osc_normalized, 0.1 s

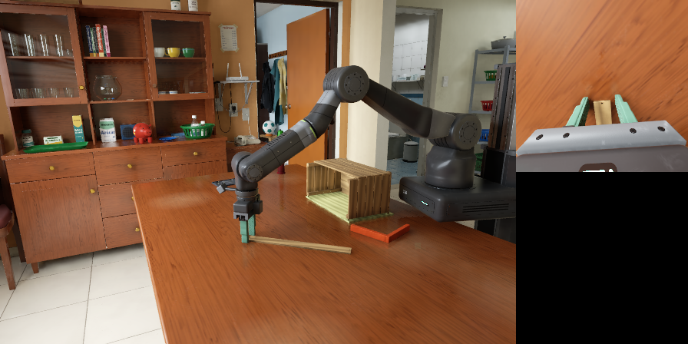R 751 71 774, 0 0 -100, -42 -91 0, 48. Base. Camera 795 1053 1210, -8 -97 -23, -100 9 -3

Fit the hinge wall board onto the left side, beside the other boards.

[-0.008, 0.009, 0.025, 0.000, 0.000, 0.000, 0.13, 0.000, 0.000, 0.000]
